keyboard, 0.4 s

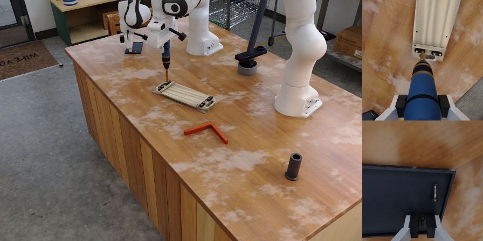R -315 899 1892, 1 99 -10, 8 -11 -99, 9. L -85 701 1483, 3 100 -2, -46 0 -89, 36. Camera 917, -1 60 80, 100 2 0

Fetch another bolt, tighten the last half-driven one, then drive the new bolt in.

R> a4 r11 s1 i3 L> x36
